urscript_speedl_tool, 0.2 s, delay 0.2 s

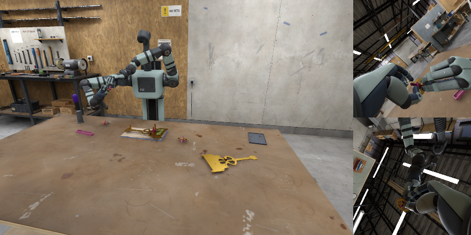R -450 256 1246, 52 -25 -81, 43 -75 51, 0, tips 12 34 104, 19 45 105, 4 42 105, -9 36 47. L -434 238 1233, -35 86 -38, 43 51 74, 8, tips 15 -25 91, 15 -54 92, 5 -37 62, -9 -34 55. Base. Camera 526, 0 34 94, 100 0 0

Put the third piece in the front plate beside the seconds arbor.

speedl(in_tool([0.000, 0.000, 0.000, 0.00, 0.00, 0.00]), a=5) # right
rq_move(255) # right
set_thumb([0.000, 0.000, 0.000]) # right
set_index([0.000, 0.000, 0.000]) # right
set_middle([0.000, 0.000, 0.000]) # right
set_ring([0.000, 0.000, 0.000]) # right
speedl(in_tool([-0.002, 0.000, -0.001, 0.00, 0.00, 0.00]), a=5) # left
rq_move(230) # left
set_thumb([0.000, 0.000, 0.000]) # left
set_index([0.000, 0.000, 0.000]) # left
set_middle([0.000, 0.000, 0.000]) # left
set_ring([0.000, 0.000, 0.000]) # left
set_base([0.000, 0.000, 0.00])
